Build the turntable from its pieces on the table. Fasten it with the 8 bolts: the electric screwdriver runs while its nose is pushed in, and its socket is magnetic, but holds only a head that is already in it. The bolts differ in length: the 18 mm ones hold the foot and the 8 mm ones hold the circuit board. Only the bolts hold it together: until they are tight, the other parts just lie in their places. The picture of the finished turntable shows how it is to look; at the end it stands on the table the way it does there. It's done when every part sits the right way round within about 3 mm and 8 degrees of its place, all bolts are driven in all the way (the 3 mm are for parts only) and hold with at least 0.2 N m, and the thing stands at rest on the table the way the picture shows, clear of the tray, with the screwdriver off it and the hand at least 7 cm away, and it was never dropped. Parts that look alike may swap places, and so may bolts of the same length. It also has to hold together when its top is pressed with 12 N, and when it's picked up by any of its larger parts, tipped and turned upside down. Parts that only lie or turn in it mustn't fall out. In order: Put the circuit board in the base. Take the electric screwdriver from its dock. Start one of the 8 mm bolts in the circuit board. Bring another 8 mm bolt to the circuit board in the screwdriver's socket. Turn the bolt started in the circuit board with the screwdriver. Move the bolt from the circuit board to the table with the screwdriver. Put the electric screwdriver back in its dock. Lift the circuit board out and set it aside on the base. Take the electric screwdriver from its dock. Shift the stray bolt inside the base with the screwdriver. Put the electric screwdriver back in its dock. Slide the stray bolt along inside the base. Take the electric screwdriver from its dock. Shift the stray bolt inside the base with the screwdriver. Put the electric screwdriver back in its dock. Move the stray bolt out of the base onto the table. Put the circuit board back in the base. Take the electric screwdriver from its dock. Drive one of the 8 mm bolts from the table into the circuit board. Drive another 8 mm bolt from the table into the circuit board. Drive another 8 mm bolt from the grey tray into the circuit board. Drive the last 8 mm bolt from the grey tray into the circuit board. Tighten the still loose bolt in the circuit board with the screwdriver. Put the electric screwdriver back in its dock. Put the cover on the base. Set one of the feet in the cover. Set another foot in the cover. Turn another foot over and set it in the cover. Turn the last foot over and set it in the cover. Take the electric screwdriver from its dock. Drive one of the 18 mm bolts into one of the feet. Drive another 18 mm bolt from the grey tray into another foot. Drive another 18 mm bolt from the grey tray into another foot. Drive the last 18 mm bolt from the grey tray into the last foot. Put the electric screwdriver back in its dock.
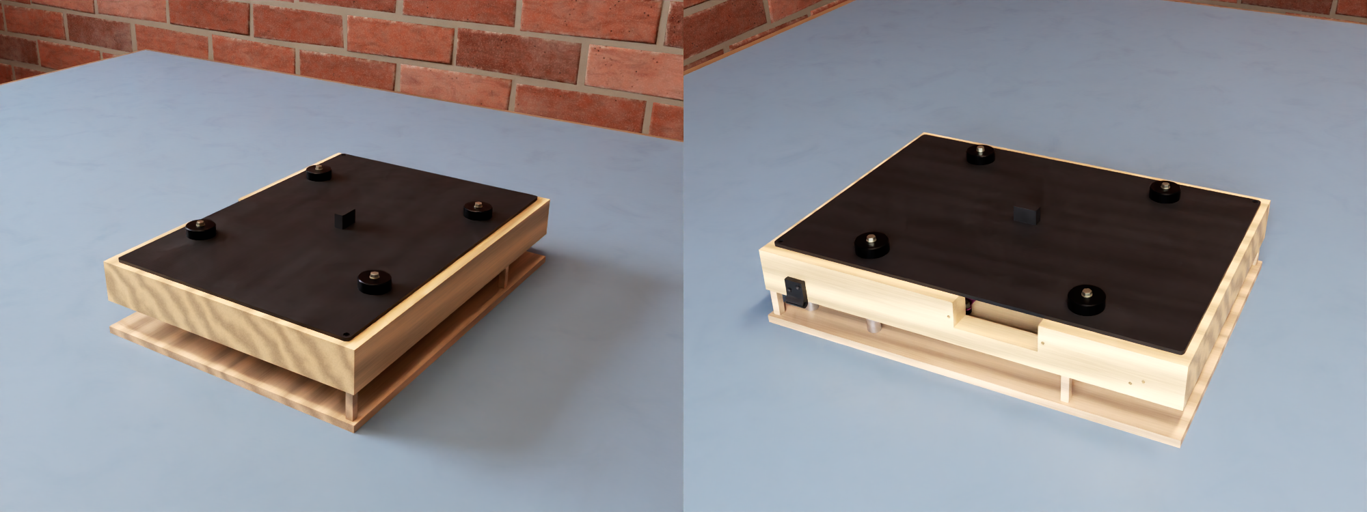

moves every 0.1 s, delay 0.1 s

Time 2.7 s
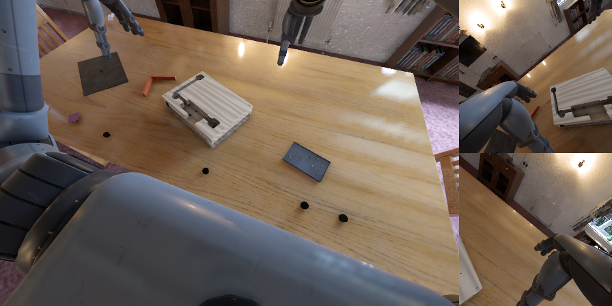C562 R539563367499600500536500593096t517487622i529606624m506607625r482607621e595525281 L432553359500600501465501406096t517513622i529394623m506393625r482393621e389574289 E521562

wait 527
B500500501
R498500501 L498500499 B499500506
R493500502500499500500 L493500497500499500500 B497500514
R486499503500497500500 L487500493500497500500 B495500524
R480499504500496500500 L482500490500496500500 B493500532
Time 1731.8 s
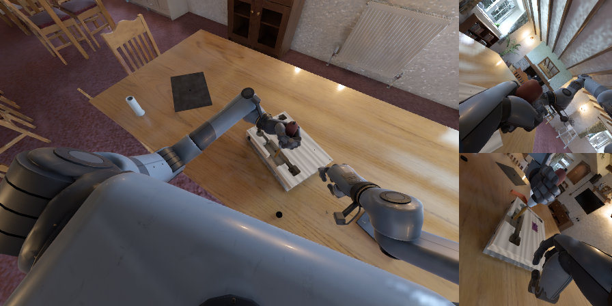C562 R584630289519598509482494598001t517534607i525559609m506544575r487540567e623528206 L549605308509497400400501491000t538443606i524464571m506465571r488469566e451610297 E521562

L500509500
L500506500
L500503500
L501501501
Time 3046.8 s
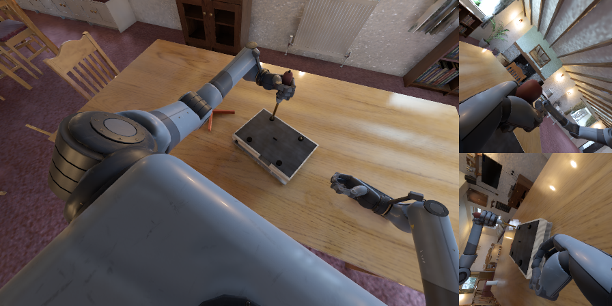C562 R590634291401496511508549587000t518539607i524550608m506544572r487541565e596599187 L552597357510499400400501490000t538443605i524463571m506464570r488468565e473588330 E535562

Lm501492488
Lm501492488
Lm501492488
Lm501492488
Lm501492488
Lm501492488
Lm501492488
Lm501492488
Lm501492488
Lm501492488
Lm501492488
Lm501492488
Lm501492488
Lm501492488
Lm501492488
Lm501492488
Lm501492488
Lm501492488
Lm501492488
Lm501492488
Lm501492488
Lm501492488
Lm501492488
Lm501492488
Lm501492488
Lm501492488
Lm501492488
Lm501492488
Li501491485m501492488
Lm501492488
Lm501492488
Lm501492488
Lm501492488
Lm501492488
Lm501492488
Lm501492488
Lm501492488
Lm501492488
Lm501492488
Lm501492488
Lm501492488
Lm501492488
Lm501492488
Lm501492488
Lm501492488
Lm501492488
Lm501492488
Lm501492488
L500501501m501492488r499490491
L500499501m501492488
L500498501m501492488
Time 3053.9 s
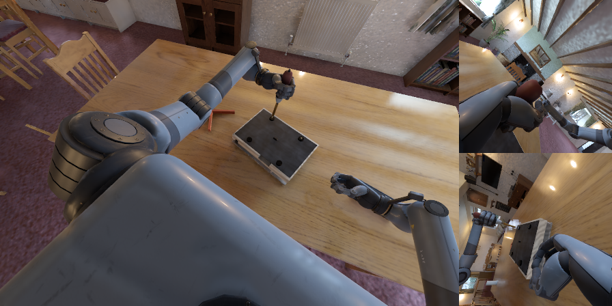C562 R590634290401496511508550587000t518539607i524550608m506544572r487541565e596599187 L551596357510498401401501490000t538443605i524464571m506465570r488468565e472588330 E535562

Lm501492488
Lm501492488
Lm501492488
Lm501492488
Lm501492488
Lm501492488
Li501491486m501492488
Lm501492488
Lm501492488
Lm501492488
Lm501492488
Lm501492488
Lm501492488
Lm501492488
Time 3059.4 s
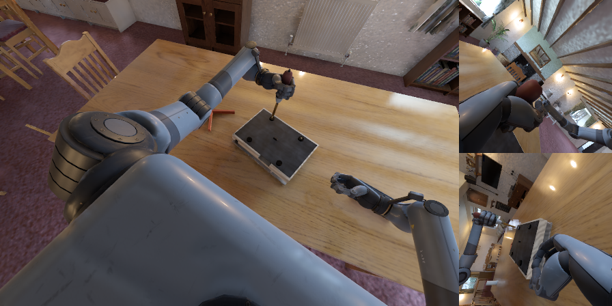C562 R590634290401496511508550587000t518539607i524550608m506544572r487541565e596599187 L551596357510498401401501490000t538443605i524463571m506464570r488468565e472588330 E535562

Lm501492488
Lm501492488
Lm501492488
Lm501492488
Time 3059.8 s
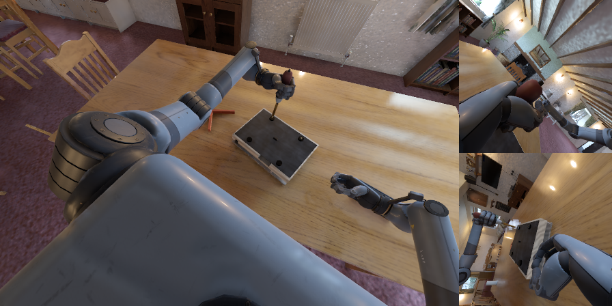C562 R590634290401496511508550587000t518539607i524550608m506544572r487541565e596599187 L551596357510498401401501490000t538443605i524463571m506464570r488468565e472588330 E535562

Lm501492488
Lm501492488
Lm501492488
Lm501492488
Lm501492488
Lm501492488
L500498500m501492488
L501498500m501492488
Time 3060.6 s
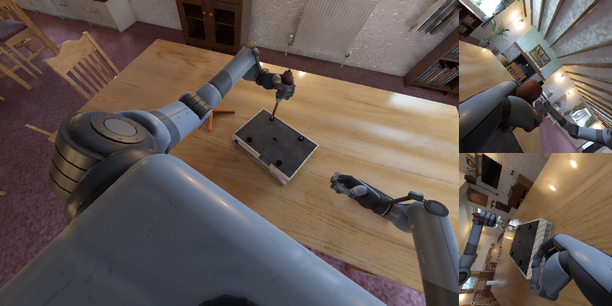C562 R590634290401496511508550587000t518539607i524550608m506544572r487541565e596599187 L551596357510498401400501490000t538443605i524463571m506464570r488468565e472588330 E535562

Lm501492488
Lm501492488
Lm501492488
Lm501492488
Lm501492488
Lm501492488
Lm501492488
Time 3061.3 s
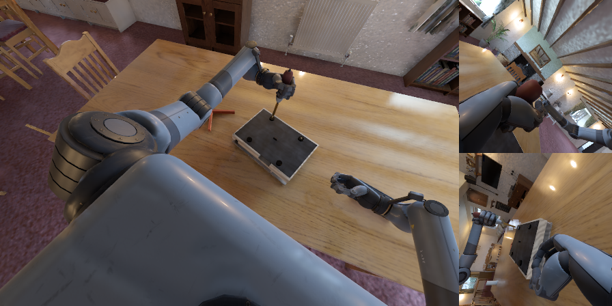C562 R590634290401496511508550587000t518539607i524550608m506544572r487541565e596599187 L551596358510498401401501490000t538443605i524463571m506464570r488468565e472587330 E535562

Lm501492488
Lm501492488
Lm501492488
Lm501492488
Lm501492488
Lm501492488
Lm501492488
Lm501492488
Lm501492488
Lm501492488
Lm501492488r500490491
Lm501492488
Lm501492488
Lm501492488
Lm501492488
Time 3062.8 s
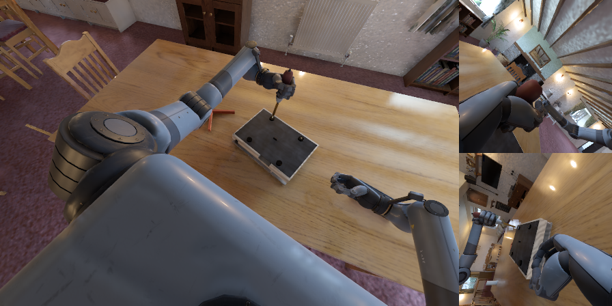C562 R590634290401496511508550587000t518539607i524550608m506544572r487541565e596599187 L551596358510498401401501490000t538443605i524463571m506464570r488468565e472587330 E535562

Lm501492488
Lm501492488
Lm501492488
Lm501492488
Lm501492488
Lm501492488r500490490
Lm501492488r500490490
Lm501492488r500490490
Li501491486m501492488r500490490
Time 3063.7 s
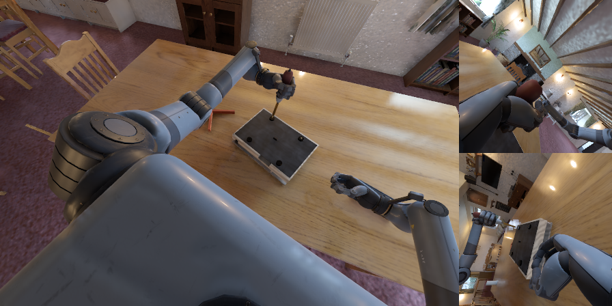C562 R590634290401496511508550587000t518539607i524550608m506544572r487541565e596599187 L551596358510498401401501490000t538443605i524463571m506464570r488468565e472587330 E535562

Lm501492488r500490490
Lm501492488r500490490
Lm501492488r500490490
Lm501492488
Lm501492488
Lm501492488
Lm501492488
Lm501492488
Lm501492488
Lm501492488r500490491
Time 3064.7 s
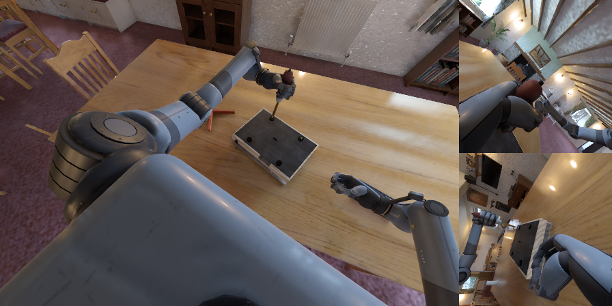C562 R590634290401496511508550587000t518539607i524550608m506544572r487541565e596599187 L551596358510498401401501490000t538443605i524463571m506464570r488468565e472587330 E535562

Lm501492488
Lm501492488
Lm501492488r500490490
Lm501492488r500490490
Lm501492488r500490490
L500501499m501492488r500490490
Lm501492488r500490490
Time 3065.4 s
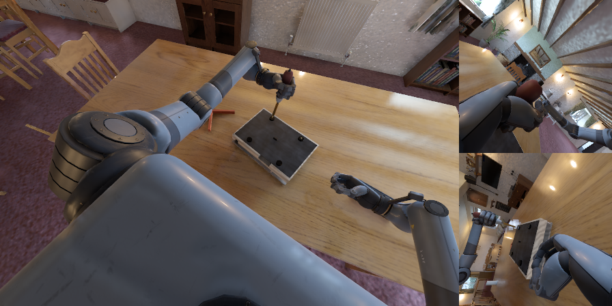C562 R590634290401496511508550587000t518539607i524550608m506544572r487541565e596599187 L551596358510498401401501490000t538443605i524463571m506464570r488468565e472587330 E535562

L500501500m501492488r500490490
L500501500m501492488r500490490
L500501500m501492488r500490490
L500501500m501492488r500490490
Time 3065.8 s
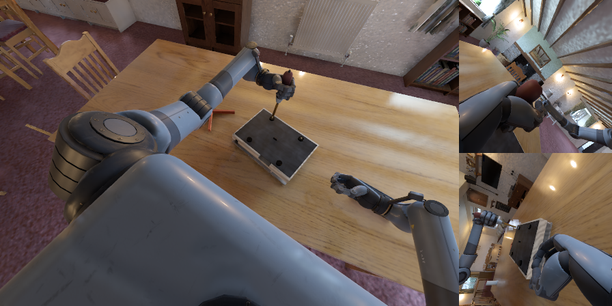C562 R590634290401496511508550587000t518539607i524550608m506544572r487541565e596599187 L552597357510498401400501490000t538443605i524463571m506464570r488468565e473587330 E535562

L500501500m501492488r500490490
Lm501492487
Lm501492487
Lm501492488r500490491
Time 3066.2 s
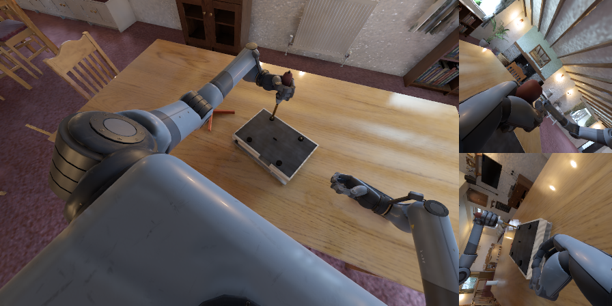C562 R590634290401496511508550587000t518539607i524550608m506544572r487541565e596599187 L552598358510498401400501490000t538443605i524463571m506465570r488468565e473587330 E535562

Lm501492488r500490491
Lm501492488r500490491
Lm501492488r500490490
Lm501492488r500490490
Lm501492488r500490490
Lm501492488r500490491
Lm501492488r500490491
Li501491485m501492488r500490491
Li501491485m501492488r500490490
Li501491485m501492488r500490490
Lm501492488r500490490
Lm501492488r500490491
Lm501492488r500490491
Lm501492488r500490491
Lm501492488r500490490
Lm501492488r500490490
Lm501492488r500490490
Lm501492488r500490491
Lm501492488r500490491
Lm501492488r500490491
Lm501492488r500490490
Lm501492488r500490490
Lm501492488r500490490
Lm501492488r500490491
Lm501492488r500490491
Lm501492488r500490491
Lm501492488
Lm501492488r500490490
Lm501492488r500490490
Lm501492488r500490490
Lm501492488r500490491
Lm501492488r500490491
Lm501492488r500490491
Lm501492488r500490490
Lm501492488r500490490
Lm501492489r500490490
Lm501492489r500490491
Lm501492489r500490491
Lm501492488r500490491
Lm501492488r500490490
Lm501492488r500490490
Lm501492488r500490490
Lm501492488r500490490
Li501491486m501492488r500490490
Lm501492488r500490490
Lm501492488r500490491
Lm501492488
Lm501492488r500490490
Lm501492488r500490490
Lm501492488r500490490
Lm501492488r500490490
Lm501492488r500490490
Lm501492488r500490490
L499500499m501492488r500490490
L499500498m501492488r500490490
L499499498m501492488r500490490e495501501
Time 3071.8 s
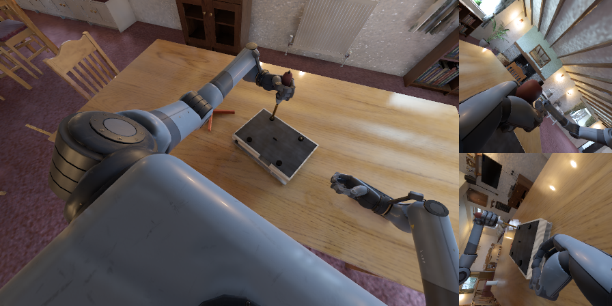C562 R590634290401496511508550587000t518539607i524550608m506544572r487541565e596599187 L551598357510498401401501490000t538443605i524463571m506464570r488468565e473588330 E535562

Lm501492488r500490491
Lm501492488r500490491
Lm501492488
Lm501492488r500490490
Lm501492488r500490490
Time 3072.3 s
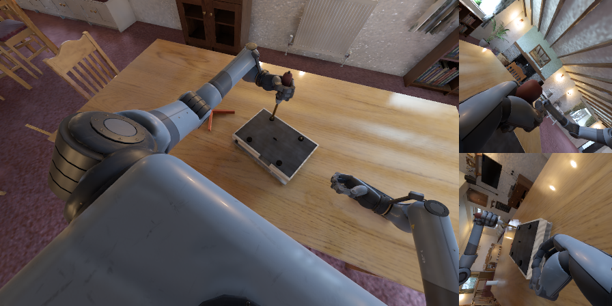C562 R590634290401496511508550587000t518539607i524550608m506544572r487541565e596599187 L551598357510498401401501490000t538443605i524463571m506464570r488468565e472587330 E535562

L500500499m501492488r500490490
Lm501492488r500490490
Lm501492488r500490490
Lm501492488r500490490
Lm501492488r500490490
Lm501492488r500490490
Lm501492488r500490490
Li501491485m501492488r500490490
L499500499i501491485m501492488r500490491
L499501499i501491485m501492488r500490491
L500501500m501492488r500490491
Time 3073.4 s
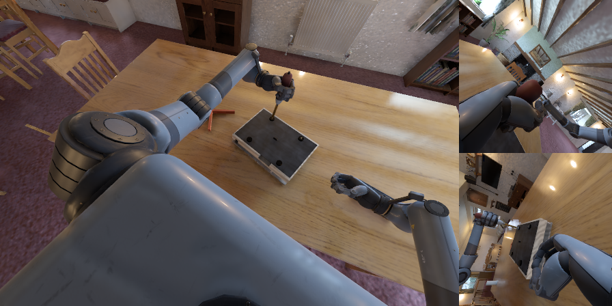C562 R590634290401496511508550587000t518539607i524550608m506544572r487541565e596599187 L551598357510499401400501490000t538443605i524463571m506464570r488468565e472588330 E535562

Li501491485m501492488r500490490
L500501500m501492488r500490490
L501501500m501492488r500490490
L501502500m501492488r500490490
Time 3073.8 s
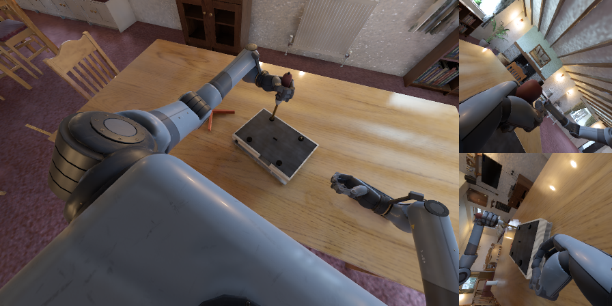C562 R590634291401496511508549587000t518539607i524550608m506544572r487541565e596599187 L551598357510499401401501490000t538443605i524463571m506464570r488468565e472587331 E535562

Lm501492488r500490490
Lm501492488r500490490
Lm501492488r500490490
Lm501492488r500490491
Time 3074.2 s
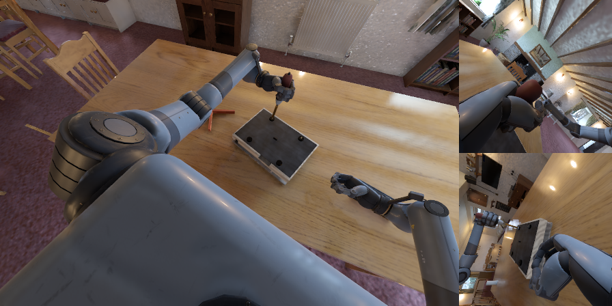C562 R590634291401496511508549587000t518539607i524550608m506544572r487541565e596599187 L552599357510499401401501490000t538443605i524463571m506464570r488468565e473587331 E535562

Lm501492488r500490491
Lm501492488
Lm501492488r500490490
Lm501492488r500490490
L499499500m501492488r500490490
L499498500m501492488r500490490
L500497501m501492488r500490490
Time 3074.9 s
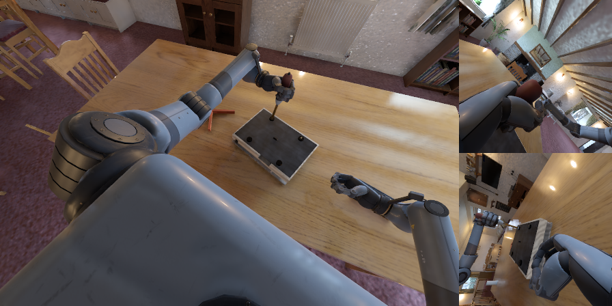C562 R590634290401496511508550587000t518539607i524550608m506544572r487541565e596599187 L551599357510499401401500490000t538443605i524463571m506464570r488468565e472588330 E535562

L500497500500500499500m501492488r500490490
Lm501492488r500490491
L500500499m501492488r500490491
L500500501m501492488r500490491
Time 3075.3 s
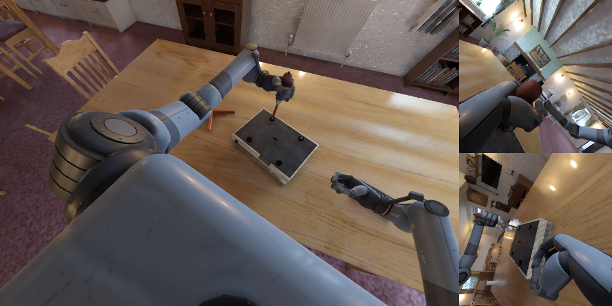C562 R590634290401496511508550587000t518539607i524550608m506544572r487541565e596599187 L551598357510498401401501490000t538443605i524463571m506464570r488468565e472587330 E535562

L499499501m501492488r500490490
L498499499m501492488r500490490
Lm501492488r500490490
L500500498m501492488r500490490
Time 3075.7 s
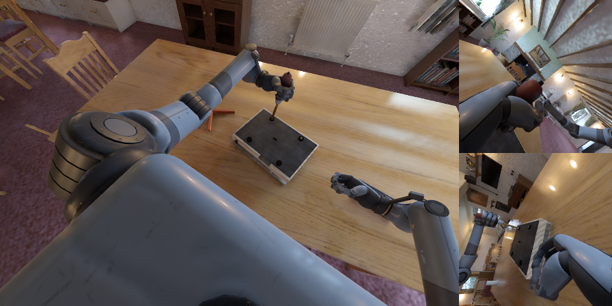C562 R590634290401496511508550587000t518539607i524550608m506544572r487541565e596599187 L551598357510498401401501490000t538443605i524463571m506464570r488468565e472588330 E535562

L501500498m501492487r500490490
L502499499m501492487r500490490
L501499500i501491486m501492488r500490491
L500500501i501491486m501492488r500490491
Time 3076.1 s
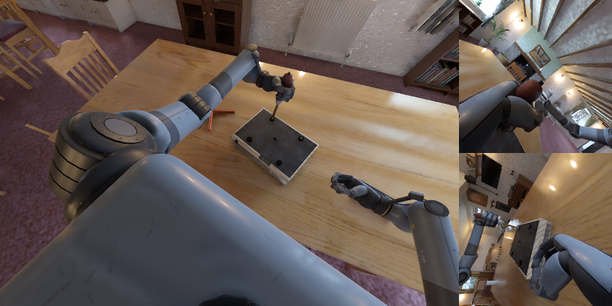C562 R590634290401496511508550587000t518539607i524550608m506544572r487541565e596599187 L552598357510498401401501490000t538443605i524464571m506465570r488468564e472588330 E535562

L498500501m501492488r500490491
L497500500m501492488r500490490
Lm501492488r500490490
L499499498m501492488r500490490
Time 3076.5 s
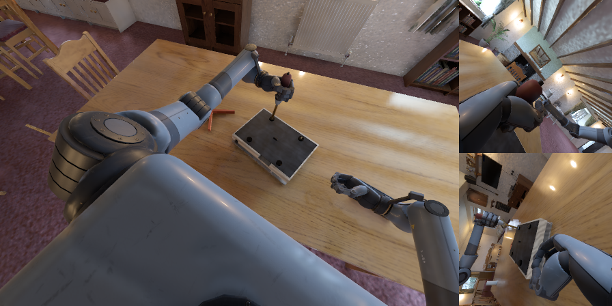C562 R590634290401496511508550587000t518539607i524550608m506544572r487541565e596599187 L551599357510498401401501490000t538443605i524463571m506465570r488468565e472588330 E535562

L501499497m501492488r500490491
L502499499m501492488r500490491
L502499501m501492488r500490491
L500500501m501492488r500490491
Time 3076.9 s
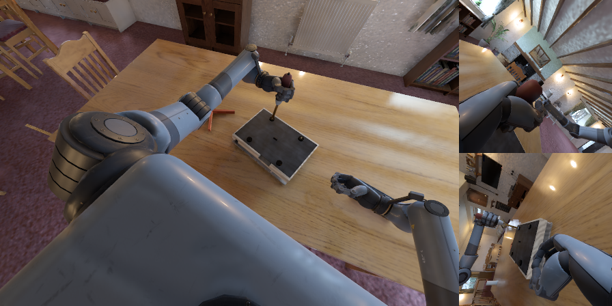C562 R590634290401496511508550587000t518539607i524550608m506544572r487541565e596599187 L551598357510498401401501490000t538443605i524463571m506465570r488468565e472588330 E535562

L499501501m501492488r500490491
Lm501492488r500490491
Lm501492488r500490490
Lm501492488r500490490
Lm501492488r500490490
Lm501492488r500490491
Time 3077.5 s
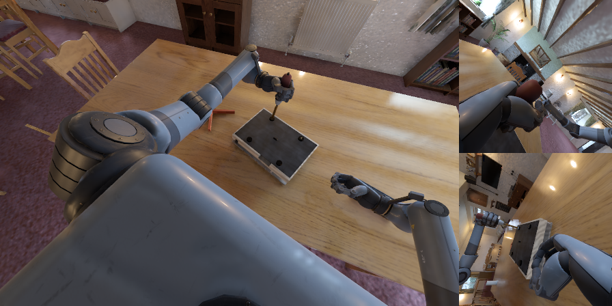C562 R590634290401496511508550587000t518539607i524550608m506544572r487541565e596599187 L551599357510498401401501490000t538443605i524463571m506465570r488468565e473587330 E535562

Lm501492488r500490491
Lm501492488r500490491
Lm501492488r500490490
L500501499m501492488r500490490
L500503498m501492488r500490490
L500504498m501492488r500490491
L500504499m501492488r500490491
L500504499m501492488r500490491
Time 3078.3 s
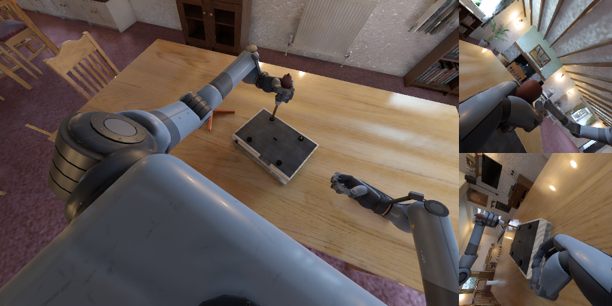C562 R590634291401496511508549587000t518539607i524550608m506544572r487541565e596599187 L552600357510500401401501490000t538443605i524463571m506465570r488468565e473588331 E535562

Lm501492488r500490491
L500503499m501492488r500490491
Lm501492488r500490491
L500504500m501492488r500490491
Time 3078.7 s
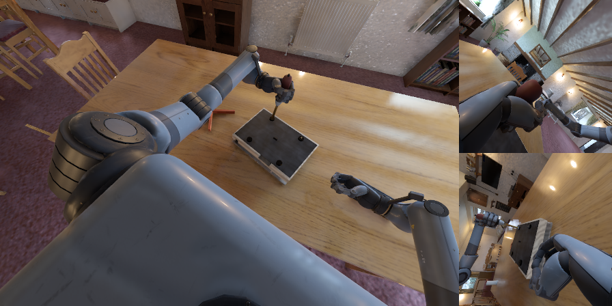C562 R590634291401496511508549587000t518539607i524550608m506544572r487541565e596599187 L552600356510500401401501490000t538443605i524463571m506465570r488468565e472588330 E535562

Lm501492489r500490491
Lm501492489r500490491
L499504500m501492488r500490491
L499504499m501492488r500490491
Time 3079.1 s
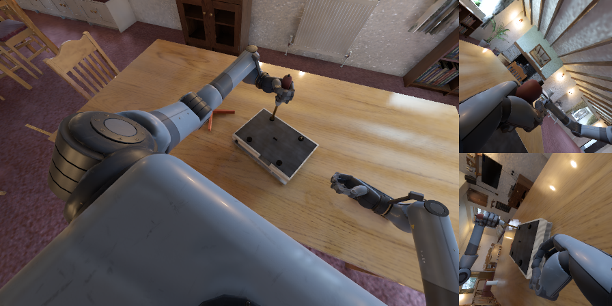C562 R590634291401496511508549587000t518539607i524550608m506544572r487541565e596599187 L552600356510500401401501490000t538443605i524463571m506464570r488468565e473588330 E535562

Li501491485m501492488r500490491
L500504500i501491485m501492488r500490491
Li501491485m501492488r500490491
L500504500i501491485m501492488r500490491
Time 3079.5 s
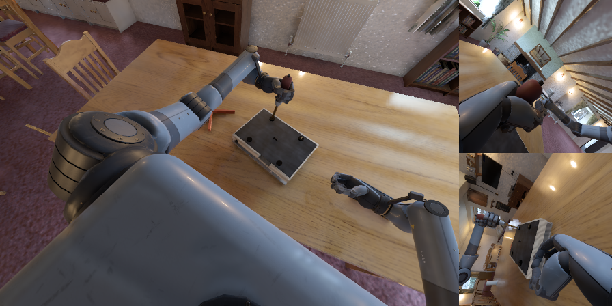C562 R590634291401496511508549587000t518539607i524550608m506544572r487541565e596599187 L552600356510501401401501490000t538443605i524463571m506464570r488468565e473588330 E535562

Li501491485m501492488r500490491
Lm501492488r500490491
L500504500m501492488r500490491
Lm501492488r500490491
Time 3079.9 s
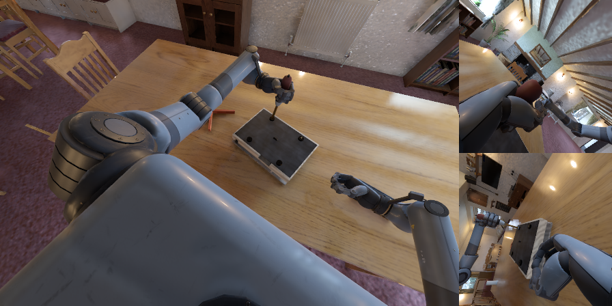C562 R590634291401496511508549587000t518539607i524550608m506544572r487541565e596599187 L552601356510501401401501490000t538443605i524463571m506464570r488468565e473588330 E535562

Lm501492488r500490491
Lm501492488r500490491
L500504500m501492488r500490491
Lm501492488r500490491
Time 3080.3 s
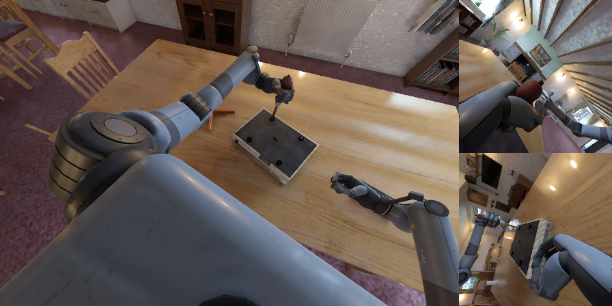C562 R590634291401496511508549587000t518539607i524550608m506544572r487541565e596599187 L552601356510501401401501490000t538443605i524463571m506464570r488468565e473588330 E535562

Lm501492488r500490491
Lm501492488r500490491
L499504500m501492488r500490491
Lm501492488r500490491
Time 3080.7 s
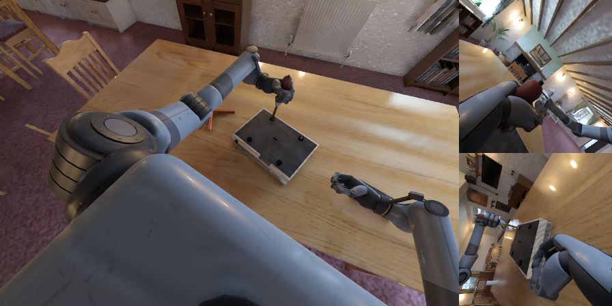C562 R590634291401496511508549587000t518539607i524550608m506544572r487541565e596599187 L552601356510501401401501490000t538443605i524463571m506464570r488468565e473588330 E535562

Lm501492488r500490490
Lm501492488r500490490
L500504499m501492488r500490490
Li501491486m501492488r500490491
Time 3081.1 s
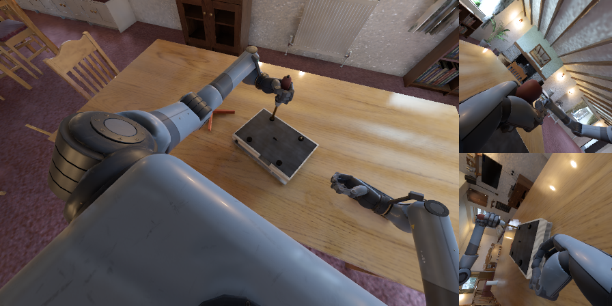C562 R590634291401496511508549587000t518539607i524550608m506544572r487541565e596599187 L552601356510501401401501490000t538443605i524463571m506465570r488468564e473588330 E535562

Lm501492488r500490491
Lm501492488r500490491
L500504500m501492488r500490491
Lm501492488r500490491
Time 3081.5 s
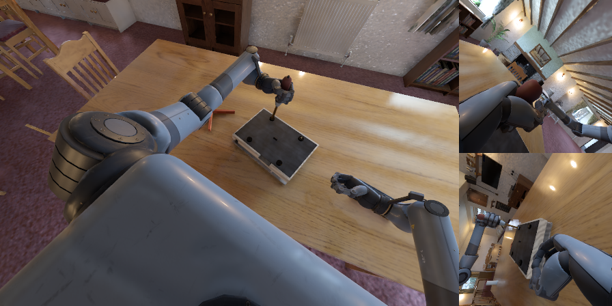C562 R590634291401496511508549587000t518539607i524550608m506544572r487541565e596599187 L552601356510501401401501490000t538443605i524463571m506464570r488468565e473588330 E535562

Lm501492488r500490491
Lm501492488r500490491
Lm501492488r500490491
L499504500m501492488r500490491
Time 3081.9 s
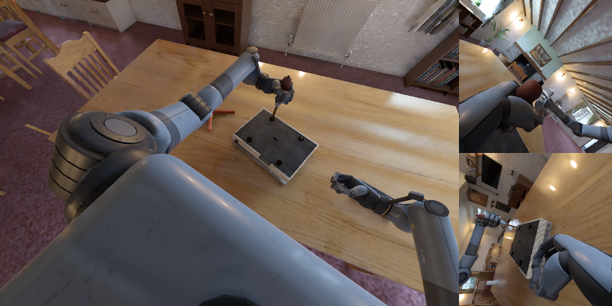C562 R590634291401496511508549587000t518539607i524550608m506544572r487541565e596599187 L552601356510501401401501490000t538443605i524463571m506464570r488468565e473588330 E535562

Li501491485m501492488r500490491
L500504500i501491485m501492488r500490491
Li501491485m501492488r500490491
Li501491485m501492488r500490491
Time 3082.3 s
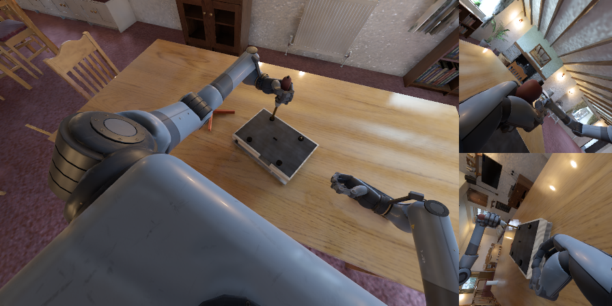C562 R590634291401496511508549587000t518539607i524550608m506544572r487541565e596599187 L552601356510501401401501490000t538443605i524463571m506464570r488468565e473588330 E535562

Li501491485m501492488r500490491
Li501491485m501492488r500490491
Li501491485m501492488r500490491
L499504500i501491485m501492488r500490491
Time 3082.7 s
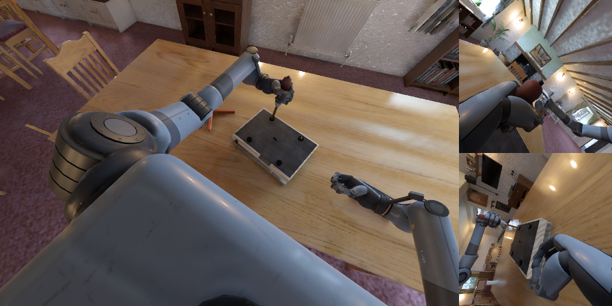C562 R590634291401496511508549587000t518539607i524550608m506544572r487541565e596599187 L552602356510501401401501490000t538443605i524463571m506464570r488468565e473588330 E535562

Li501491485m501492488r500490491
Lm501492488r500490491
L500504500m501492488r500490491
Lm501492488r500490491
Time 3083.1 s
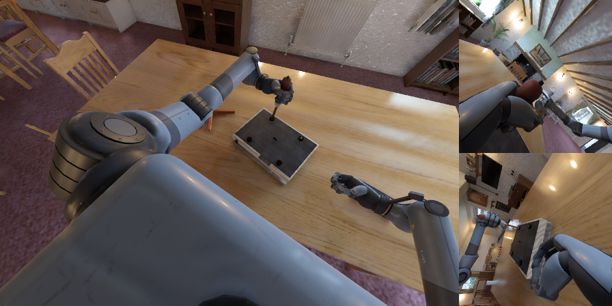C562 R590634291401496511508549587000t518539607i524550608m506544572r487541565e596599187 L552602356510501401401501490000t538443605i524463571m506464570r488468565e473588330 E535562

Lm501492488r500490491
Lm501492488r500490491
Lm501492488r500490491
Lm501492488r500490491
